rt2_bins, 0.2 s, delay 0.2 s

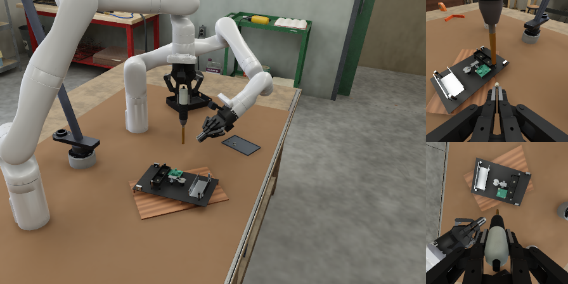R 384 92 319, 2 -2 -100, -95 -31 -2, 30. L 439 159 141, -56 -60 -57, -73 68 0, 2. Camera 830 -972 829, -25 82 -51, 94 33 6

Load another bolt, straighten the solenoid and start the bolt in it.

0 128 128 128 128 128 128 193 120 118 121 128 127 129 255
